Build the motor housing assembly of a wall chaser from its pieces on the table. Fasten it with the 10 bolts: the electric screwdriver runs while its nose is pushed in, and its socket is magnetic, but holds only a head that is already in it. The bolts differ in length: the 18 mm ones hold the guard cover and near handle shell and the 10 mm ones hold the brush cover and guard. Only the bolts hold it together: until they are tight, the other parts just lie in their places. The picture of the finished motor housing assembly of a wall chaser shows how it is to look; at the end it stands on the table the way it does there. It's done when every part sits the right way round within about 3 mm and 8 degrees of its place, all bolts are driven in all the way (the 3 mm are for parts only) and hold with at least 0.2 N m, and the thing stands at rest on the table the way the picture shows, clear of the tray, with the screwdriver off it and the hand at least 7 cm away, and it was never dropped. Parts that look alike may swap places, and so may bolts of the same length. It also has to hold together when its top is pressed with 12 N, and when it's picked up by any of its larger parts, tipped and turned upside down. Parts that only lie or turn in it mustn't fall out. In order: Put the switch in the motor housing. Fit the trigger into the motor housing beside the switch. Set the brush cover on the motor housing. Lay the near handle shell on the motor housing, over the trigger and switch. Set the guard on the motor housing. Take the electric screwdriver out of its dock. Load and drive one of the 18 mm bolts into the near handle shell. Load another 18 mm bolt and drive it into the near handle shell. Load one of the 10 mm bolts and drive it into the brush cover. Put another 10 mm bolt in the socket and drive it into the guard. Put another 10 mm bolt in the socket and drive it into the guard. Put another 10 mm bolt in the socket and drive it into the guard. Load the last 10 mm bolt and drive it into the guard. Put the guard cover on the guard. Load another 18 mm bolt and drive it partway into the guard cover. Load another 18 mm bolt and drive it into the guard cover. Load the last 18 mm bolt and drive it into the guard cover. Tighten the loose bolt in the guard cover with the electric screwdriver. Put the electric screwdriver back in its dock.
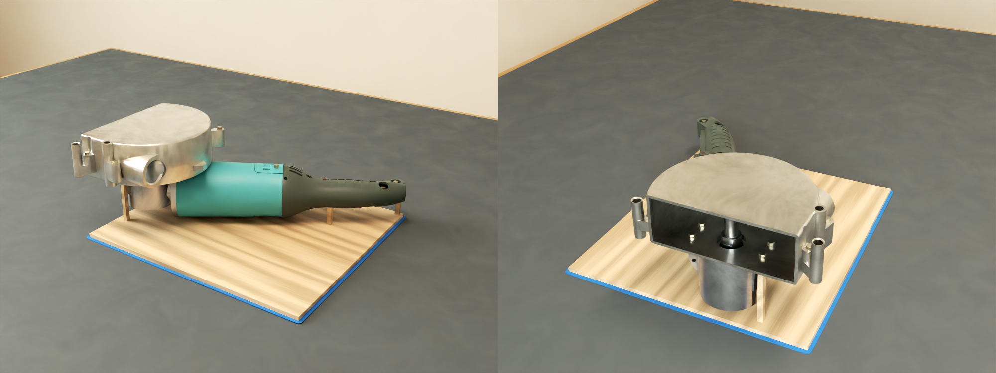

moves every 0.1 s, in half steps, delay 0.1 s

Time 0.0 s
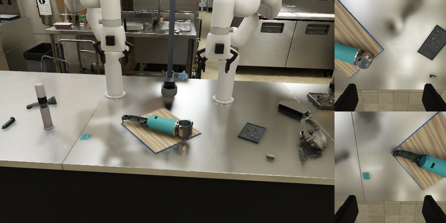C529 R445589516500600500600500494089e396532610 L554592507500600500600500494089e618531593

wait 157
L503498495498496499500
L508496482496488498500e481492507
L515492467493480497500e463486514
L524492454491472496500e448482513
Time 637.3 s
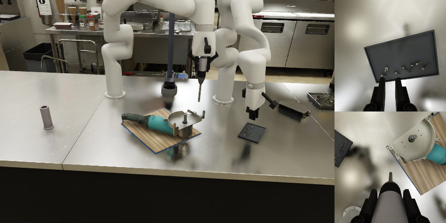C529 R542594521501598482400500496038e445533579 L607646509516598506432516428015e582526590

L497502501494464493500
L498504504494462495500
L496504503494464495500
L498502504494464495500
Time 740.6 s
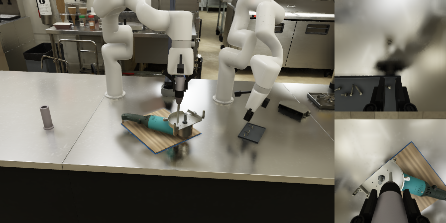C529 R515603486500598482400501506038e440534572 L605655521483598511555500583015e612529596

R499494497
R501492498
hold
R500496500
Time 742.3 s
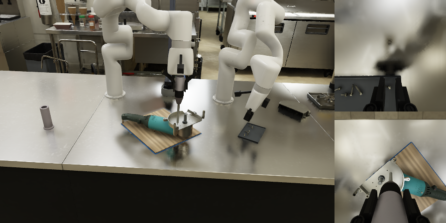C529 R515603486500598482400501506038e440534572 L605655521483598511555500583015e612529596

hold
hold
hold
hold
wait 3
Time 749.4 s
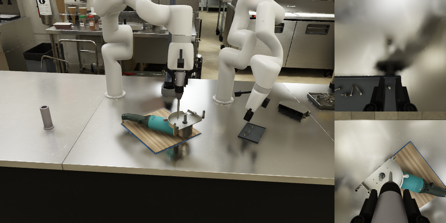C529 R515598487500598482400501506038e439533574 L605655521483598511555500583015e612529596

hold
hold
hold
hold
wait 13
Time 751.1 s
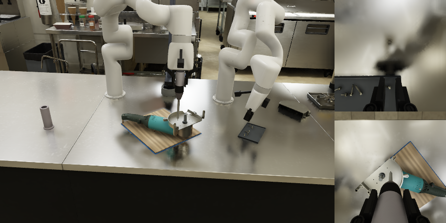C529 R515598487500598482400501506038e439533574 L605655521483598511555500583015e612529596

hold
hold
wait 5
R500500500
R500502500
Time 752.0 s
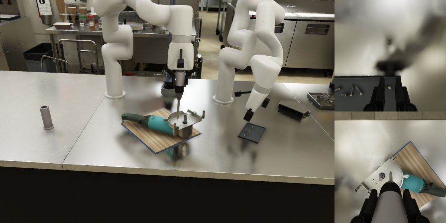C529 R515598487500598482400501506038e439533574 L605655521483598511555500583015e612529596

R499506502
R501508503
R500508500
R500506500
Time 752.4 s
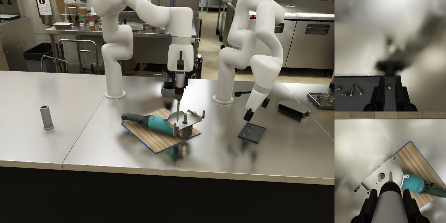C529 R515600487500598482400501506038e439534574 L605655521483598511555500583015e612529596

R500508500
R500506500
R500506500
R500506500
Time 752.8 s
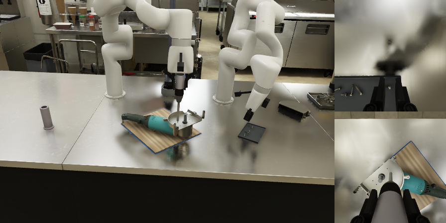C529 R515602487500598482400501506038e439534573 L605655521483598511555500583015e612529596

R500506500
R500504500
R500498500
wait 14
R502498501
hold
R500500500
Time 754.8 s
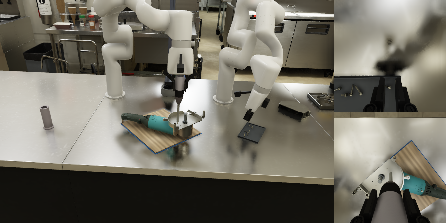C529 R515603487500598482400501506038e440534573 L605655521483598511555500583015e612529596

R500502500
R498502499
R500504500
R500506500
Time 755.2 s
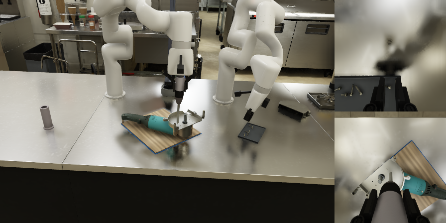C529 R515604487500598482400501506038e440534573 L605655521483598511555500583015e612529596

R500506500
R500498500
hold
hold
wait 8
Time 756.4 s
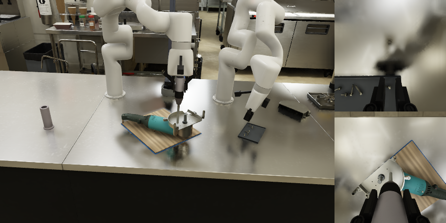C529 R515604487500598482400501506038e440534573 L605655521483598511555500583015e612529596

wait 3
R500500500
R500504500
R500508500
R499510502
R499512502
hold
R497512501
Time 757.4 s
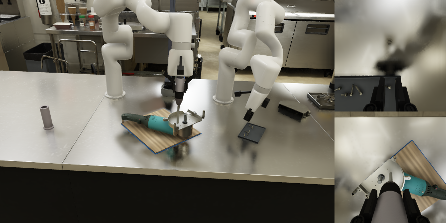C529 R515605487500598482400501506038e440534573 L605655521483598511555500583015e612529596

hold
R499512502
R499514502
hold
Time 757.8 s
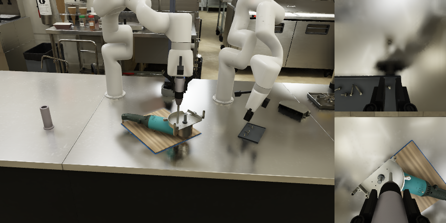C529 R515605487500598482400501506038e440534573 L605655521483598511555500583015e612529596

hold
R499514502
hold
hold
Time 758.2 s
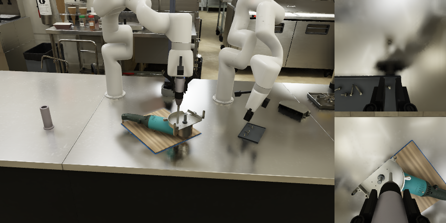C529 R515605487500598482400501506038e440534573 L605655521483598511555500583015e612529596

R499516502
hold
hold
R497514501500500500500
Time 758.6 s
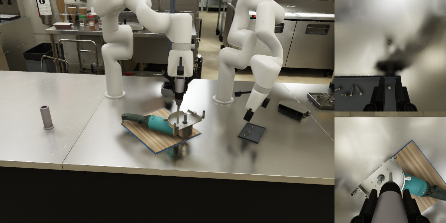C529 R515605487500598482400501506038e440534573 L605655521483598511555500583015e612529596

hold
hold
hold
R499516502
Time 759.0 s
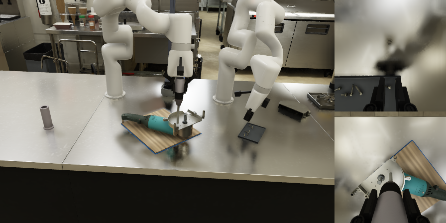C529 R515606487500598481400501505038e439534573 L605655521483598511555500583015e612529596

hold
hold
hold
hold
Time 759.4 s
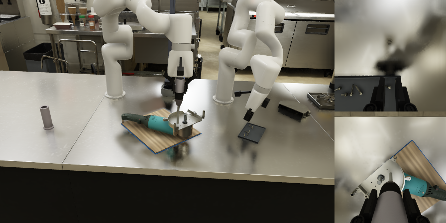C529 R515606487500598481400501506038e440534573 L605655521483598511555500583015e612529596

hold
hold
R497516501
hold
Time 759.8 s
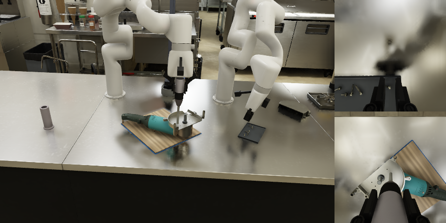C529 R515606487500598481400501506038e440534573 L605655521483598511555500583015e612529596

hold
hold
hold
hold
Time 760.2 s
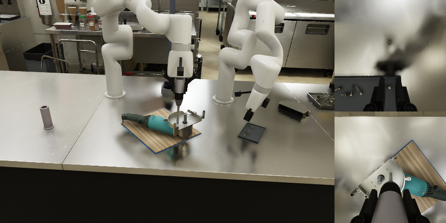C529 R515606487500598481400501505038e439534573 L605655521483598511555500583015e612529596

hold
hold
hold
R499516502
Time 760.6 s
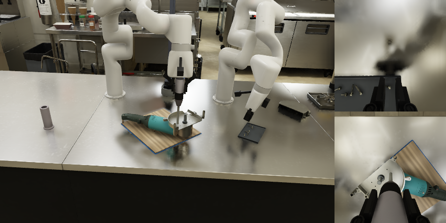C529 R515606487500598481400501505038e439534573 L605655521483598511555500583015e612529596

hold
hold
hold
hold
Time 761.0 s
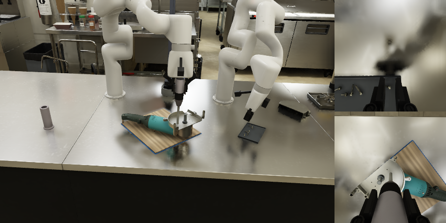C529 R515606487500598481400501505038e439534573 L605655521483598511555500583015e612529596

hold
hold
Re516498514
hold
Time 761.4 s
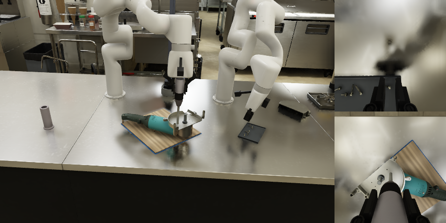C529 R515606487500598482400501506038e441533574 L605655521483598511555500583015e612529596

R499514502
hold
hold
hold
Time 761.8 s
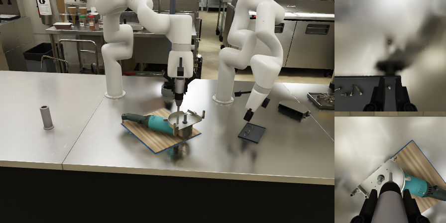C529 R515606487500598481400501506038e441533575 L605655521483598511555500583015e612529596

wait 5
R499512502
R499510502
R499506502
R499502502
R499496502
R499492502
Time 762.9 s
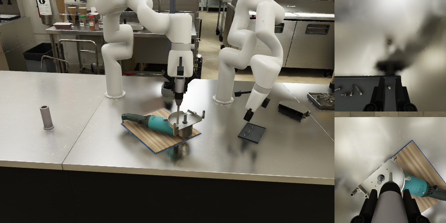C529 R515605487500598481400501506038e441533575 L605655521483598511555500583015e612529596

R499484502
R500474500
R500466500
R500472500
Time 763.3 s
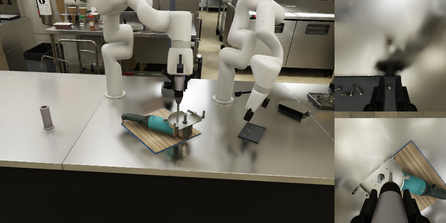C529 R515601487500598481400501506038e441533576 L605655521483598511555500583015e612529596

R502482501
R501484498
hold
hold
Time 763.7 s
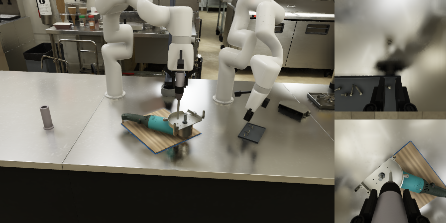C529 R515599487500598482400501506038e441533576 L605655521483598511555500583015e612529596

R500496500
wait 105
L500502500500500500485
L500506500
L500508500
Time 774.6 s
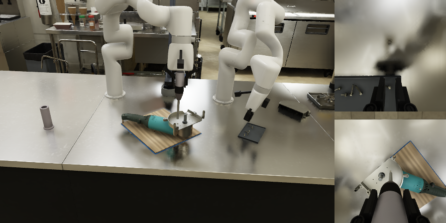C529 R515599488500598482400501506038e441533576 L605656521483598511555500583010e612529596

L498508499
L498510499
L500510500
L500512500
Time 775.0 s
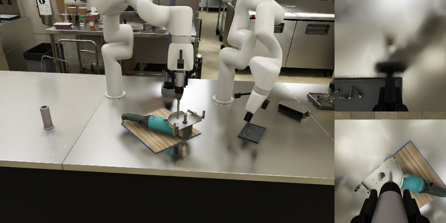C529 R515599488500598482400501506038e441533576 L605658521483598511555500583000e610529593

L500510500
L500510500
L502510501
L500508500
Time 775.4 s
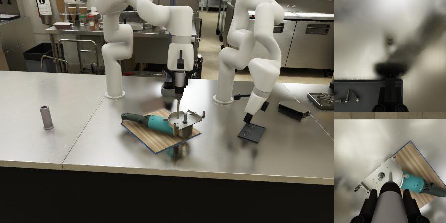C529 R515599488500598482400501506038e441533576 L605660521483598511555500583000e609528590

L500506500
L498506499
hold
L500504500
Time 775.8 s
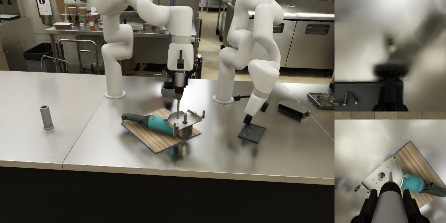C529 R515599488500598482400501506038e441533576 L605661521483598511555500583000e608528589

hold
hold
hold
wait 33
L504500497
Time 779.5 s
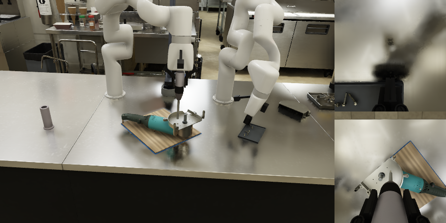C529 R515599488500598482400501506038e441533576 L605662521483598511555500583000e608528588

L507500494e489498490
L510500493
L511500494
L515500492
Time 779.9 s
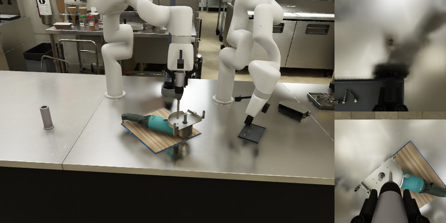C529 R515599488500598482400501506038e441533576 L607662520483598511555500583000e606528587

L516500490
L515500492
L512500493
L513500491
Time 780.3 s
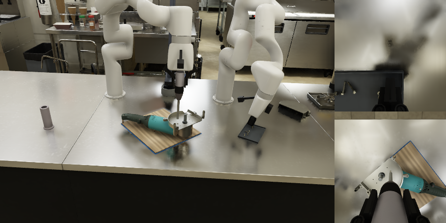C529 R515599488500598482400501506038e441533576 L610661518483598511555500583000e607528585

L513500491
L513500491
L511498492
L510492493
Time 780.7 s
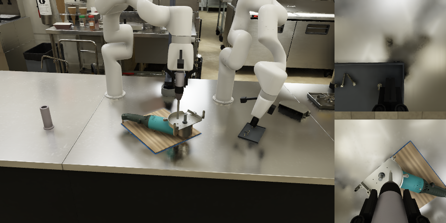C529 R515599488500598482400501506038e441533576 L612661516483598511555500583000e610529584

L507486494
L504480495501496498540
L499474493500492496540e469492510
L494470489499486493540
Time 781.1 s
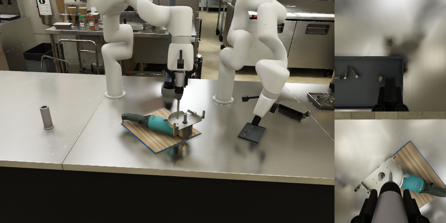C529 R515599488500598482400501506038e441533576 L613657515484598511553499585008e606528585

L493468486499480493540
L491468481498474490540
L493466477497470488535
L489466475497468488500
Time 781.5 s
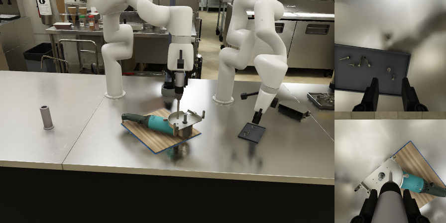C529 R515599487500598482400501506038e441533576 L611651511490599507537498593044e606528591

L491466472495466487500
L490468473497468488500
L493470477496472489500
L495476482495476491500
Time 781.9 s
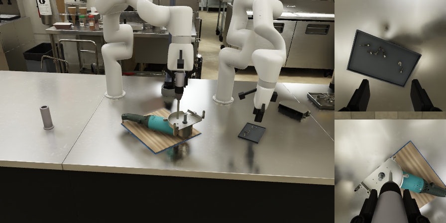C529 R515599488500598482400501506038e441533576 L610644506497600502515498599061e606528594

L495484487496484494500
L497490492499490497500
hold
hold
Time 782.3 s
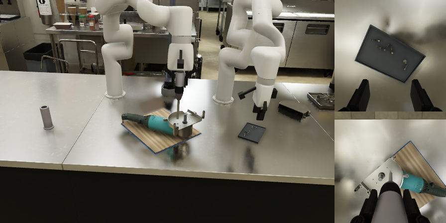C529 R515599488500598482400501506038e441533576 L609641504500600501506499600061e606528595

hold
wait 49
L499502502
L498508504504498500500
L498514508509496500500
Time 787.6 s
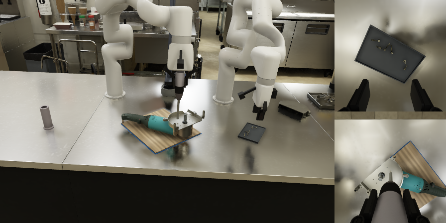C529 R515599488500598482400501506038e441533576 L609642504500600502506498600061e605527594

L499516511512496499500e491498476
L504518515514494498500e495500473
L503520517518492495500e489500466
L506518520521490492500e479500464
